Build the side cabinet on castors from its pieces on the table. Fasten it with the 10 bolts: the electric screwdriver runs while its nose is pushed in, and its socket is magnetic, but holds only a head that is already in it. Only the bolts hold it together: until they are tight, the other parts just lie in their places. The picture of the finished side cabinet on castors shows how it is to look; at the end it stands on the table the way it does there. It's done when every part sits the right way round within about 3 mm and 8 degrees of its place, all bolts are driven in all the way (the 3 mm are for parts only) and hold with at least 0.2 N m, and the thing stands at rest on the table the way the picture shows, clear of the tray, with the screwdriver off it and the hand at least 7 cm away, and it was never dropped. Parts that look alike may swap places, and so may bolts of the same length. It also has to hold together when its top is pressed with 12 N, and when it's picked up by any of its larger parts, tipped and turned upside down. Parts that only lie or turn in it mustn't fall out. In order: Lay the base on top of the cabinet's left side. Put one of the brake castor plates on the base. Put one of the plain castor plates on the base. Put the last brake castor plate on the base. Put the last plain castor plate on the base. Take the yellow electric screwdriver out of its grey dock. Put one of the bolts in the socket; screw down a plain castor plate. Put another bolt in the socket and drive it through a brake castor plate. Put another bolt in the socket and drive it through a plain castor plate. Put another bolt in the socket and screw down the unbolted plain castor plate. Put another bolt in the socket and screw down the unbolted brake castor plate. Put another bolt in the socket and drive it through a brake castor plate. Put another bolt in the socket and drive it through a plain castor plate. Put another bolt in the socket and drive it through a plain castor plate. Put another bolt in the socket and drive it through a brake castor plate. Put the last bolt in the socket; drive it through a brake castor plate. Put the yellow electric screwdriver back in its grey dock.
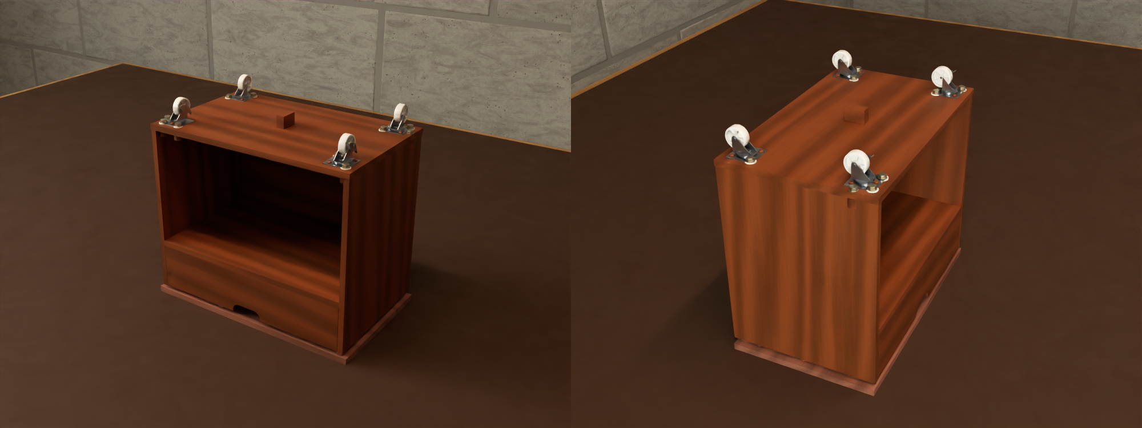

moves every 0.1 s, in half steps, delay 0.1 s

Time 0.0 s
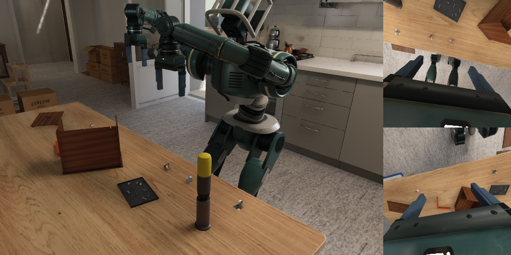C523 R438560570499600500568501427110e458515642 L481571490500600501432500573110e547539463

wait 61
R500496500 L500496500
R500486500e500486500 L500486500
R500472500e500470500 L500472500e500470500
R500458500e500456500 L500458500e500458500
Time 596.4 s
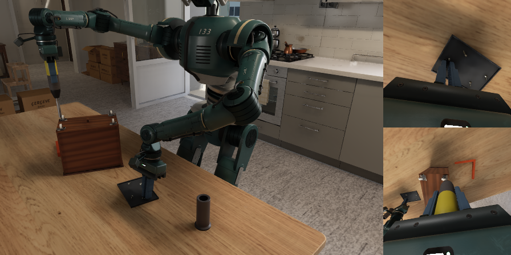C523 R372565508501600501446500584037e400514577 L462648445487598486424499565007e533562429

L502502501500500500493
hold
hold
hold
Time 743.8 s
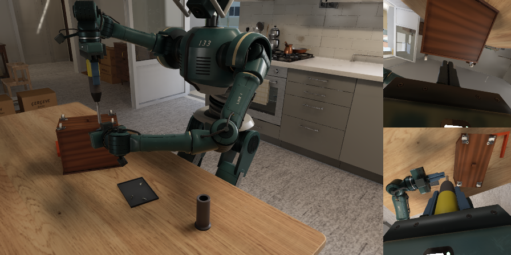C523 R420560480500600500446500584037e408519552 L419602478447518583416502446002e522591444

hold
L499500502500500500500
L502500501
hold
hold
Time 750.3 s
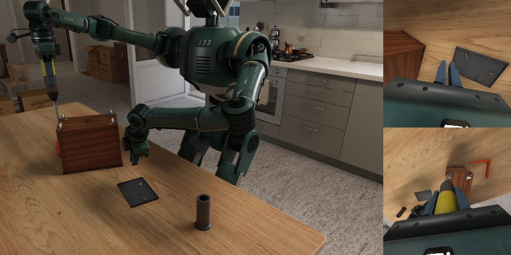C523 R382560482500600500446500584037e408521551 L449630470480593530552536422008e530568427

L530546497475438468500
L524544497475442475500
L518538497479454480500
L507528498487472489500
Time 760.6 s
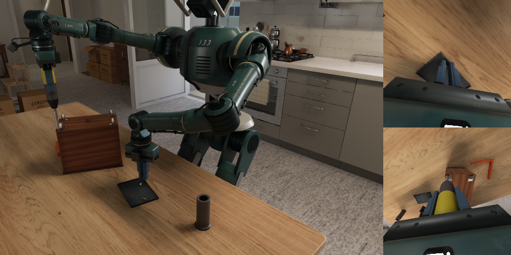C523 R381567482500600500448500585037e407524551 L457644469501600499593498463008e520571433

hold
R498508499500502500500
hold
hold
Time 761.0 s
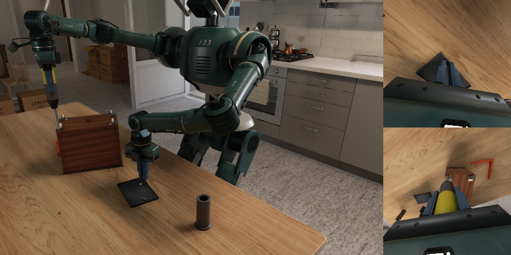C523 R381567482500600500448500586037e406525551 L457644469501600499593498463008e520571433

hold
hold
R498508499
hold
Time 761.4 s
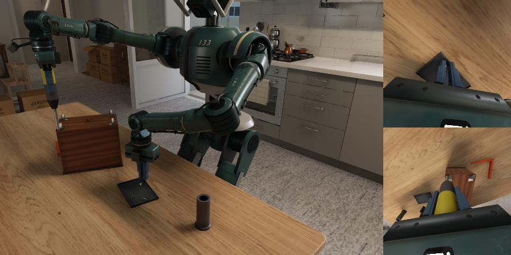C523 R381567482500600500448500586037e406525551 L457644469501600499593498463008e520571433

R498508499499502502500
hold
hold
R498508499
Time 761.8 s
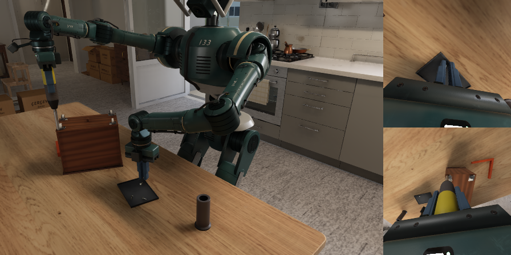C523 R381567482500600500449500586037e406525551 L457644469501600499593498463008e520571433

hold
hold
R498508499500502500500
hold
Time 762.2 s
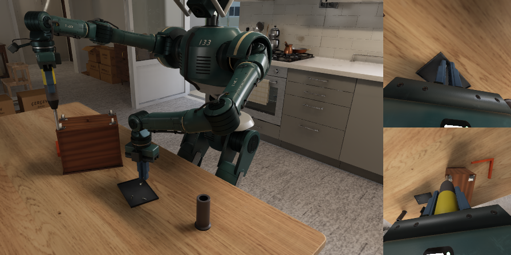C523 R381568482500600500449500586037e406525552 L457644469501600499593498463008e520571433

hold
hold
R498508499
hold
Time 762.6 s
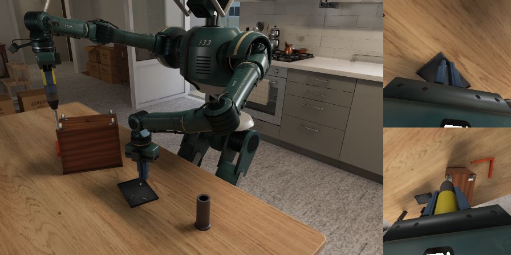C523 R381568482500600500450500587037e406525551 L457644469501600499593498463008e520571433

hold
R498508499499502502500
R498498499500500500500
hold
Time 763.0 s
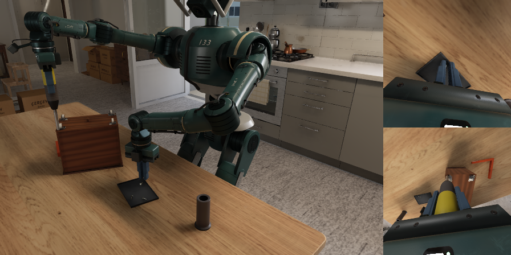C523 R381568482500600500450500587037e406525552 L457644469501600499593498463008e520571433

hold
hold
hold
hold
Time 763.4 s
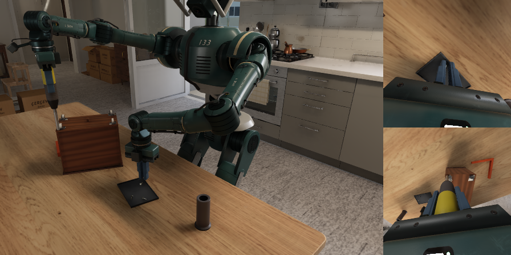C523 R381567482500600500449500586037e407525551 L457644469501600499593498463008e520571433

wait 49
R500502500 L499500497
R500500500 L494502487
R500498500 L491502476
R500498500500496500500 L493504477
R500498500500492500500 L495508484
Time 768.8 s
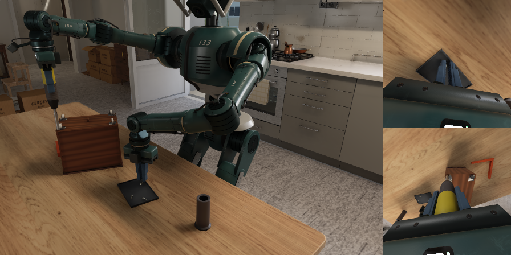C523 R381567482500600500449500586037e406525551 L456645466501600499593498463008e520571433

R500494500 L496512492
R500490500 L499512497
R500486500 L500510500
R500482500 L499508502
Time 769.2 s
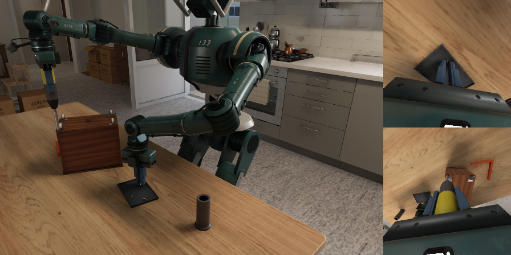C523 R381567482501600500446500584037e407524551 L455647464502600499593498463008e520572433

L499506502
L500506500
hold
L502504501500500500492
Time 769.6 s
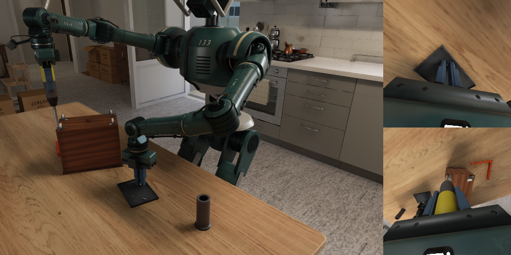C523 R381565482500600500446500584037e407524551 L455648464501600499593498463008e520572433

hold
hold
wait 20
L503498499
L501486498
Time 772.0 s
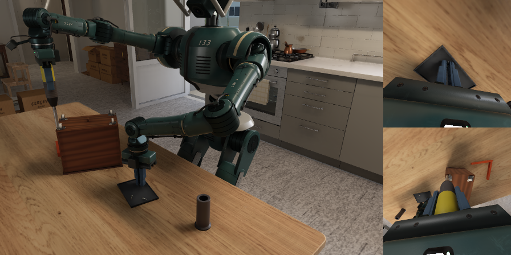C523 R381565482500600500446500584037e407524551 L455648464501600499593499463006e520573433

R502496501 L493482496
L478494491
L475508487
L485512493
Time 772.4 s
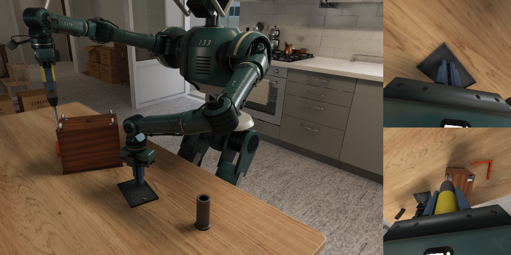C523 R381565482500600500446500584037e407524551 L453646463501600499593498463006e519572434

L496512499502500501514
L500506500502500501504
L499496502500500500503
L499484504
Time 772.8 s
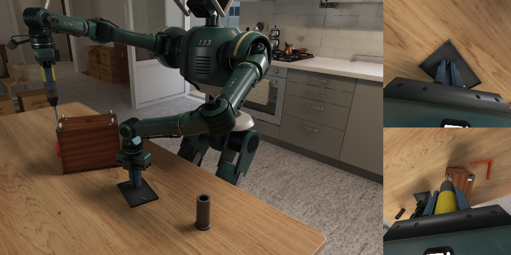C523 R381565482500600500446500584037e407524551 L451648462501600500593499463010e518572435

L503476509
L509484522
L512494527500502500500
L509500518
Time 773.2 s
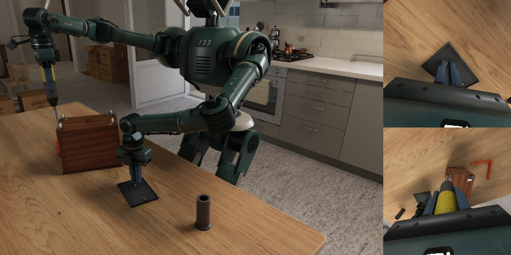C523 R381565482500600500446500584037e407524551 L452645464501600500593499463008e518571434

hold
hold
L500500500
hold
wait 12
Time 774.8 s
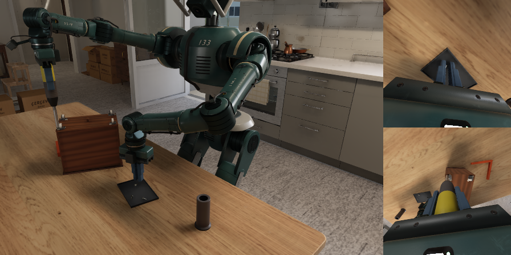C523 R381565482500600500446500584037e407524551 L453645466502600500592498462008e518572434

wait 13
L499500497500506500500
L497504489500520500500
L496508486499524502500
L497510491499514502500
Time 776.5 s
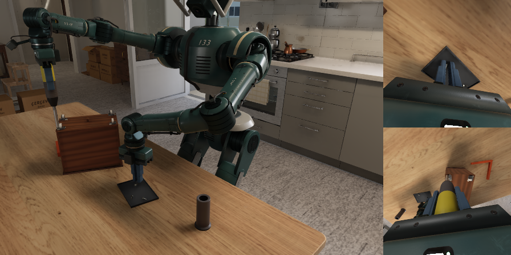C523 R381565482500600500446500584037e407524551 L452645465501600500588499453008e518571434

L499512497
L500510500
L500508500
L502506501
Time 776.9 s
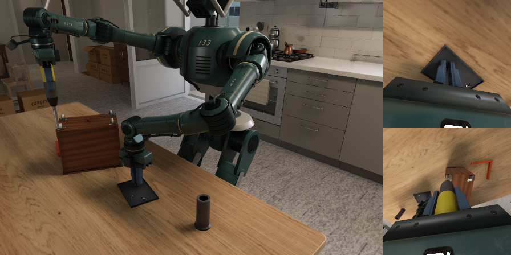C523 R381565482500600500446500584037e407524551 L452648464501600499587499450008e518572434

L502504501
hold
L502502501500500500491
hold
L500502500
